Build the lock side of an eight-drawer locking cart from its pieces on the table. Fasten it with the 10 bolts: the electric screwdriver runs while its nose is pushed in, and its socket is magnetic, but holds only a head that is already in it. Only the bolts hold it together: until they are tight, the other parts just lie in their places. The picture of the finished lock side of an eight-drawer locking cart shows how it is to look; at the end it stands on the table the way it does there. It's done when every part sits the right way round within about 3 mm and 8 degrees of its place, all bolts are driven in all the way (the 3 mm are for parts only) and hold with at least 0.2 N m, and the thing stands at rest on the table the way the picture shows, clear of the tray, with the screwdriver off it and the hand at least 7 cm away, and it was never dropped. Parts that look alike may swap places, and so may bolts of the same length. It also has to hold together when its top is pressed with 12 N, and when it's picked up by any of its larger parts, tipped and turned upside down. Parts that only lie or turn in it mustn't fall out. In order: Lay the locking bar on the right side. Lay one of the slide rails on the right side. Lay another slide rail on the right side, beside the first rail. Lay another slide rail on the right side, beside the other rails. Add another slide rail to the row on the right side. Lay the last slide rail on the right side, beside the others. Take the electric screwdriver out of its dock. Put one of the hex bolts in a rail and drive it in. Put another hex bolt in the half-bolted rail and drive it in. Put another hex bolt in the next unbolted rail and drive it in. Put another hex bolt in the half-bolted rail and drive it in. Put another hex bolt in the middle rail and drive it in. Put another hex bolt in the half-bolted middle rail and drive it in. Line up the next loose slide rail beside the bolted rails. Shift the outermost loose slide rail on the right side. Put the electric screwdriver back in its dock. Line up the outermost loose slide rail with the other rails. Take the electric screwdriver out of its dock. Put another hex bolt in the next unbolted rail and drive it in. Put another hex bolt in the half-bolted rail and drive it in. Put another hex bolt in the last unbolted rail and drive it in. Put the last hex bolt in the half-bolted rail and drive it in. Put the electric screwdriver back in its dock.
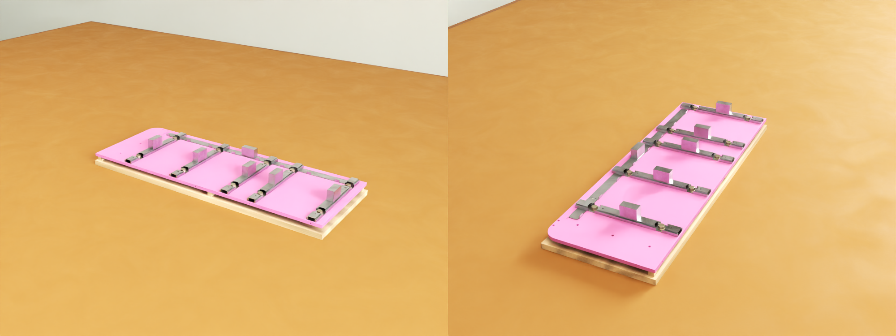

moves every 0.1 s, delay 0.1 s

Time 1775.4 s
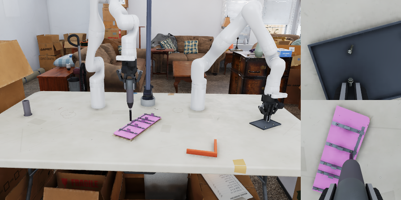C519 R477589556500600501402500519038e436475613 L672642579500600500403500476009e632495586

hold
L500502500500500500497
hold
hold
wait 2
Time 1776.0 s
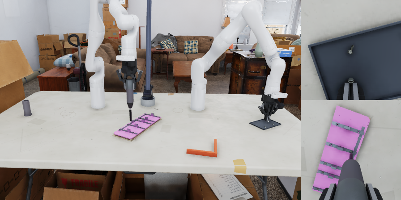C519 R477589556500600501402500519038e436475613 L672643579500600500403500476002e632495586

hold
hold
hold
hold
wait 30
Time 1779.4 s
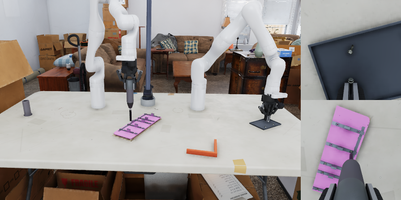C519 R477589556500600501402500519038e436475613 L672643579500600500403500476002e632495586

hold
hold
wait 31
R500495500500499500500 L500498500
R499488500500498500500 L500491500
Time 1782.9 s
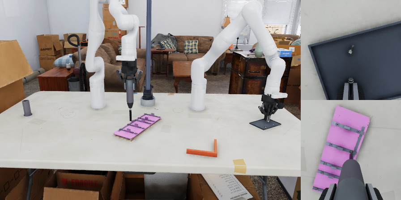C519 R477589556500600501402500519038e436475613 L672643579500600500403500476002e632495586

R501479499500496500500 L500481500500501501500
R503472497500492500500 L499471500500505503500
R509471495500488500500 L491468499500509506500
R516474491500487500500 L479467496500512508500
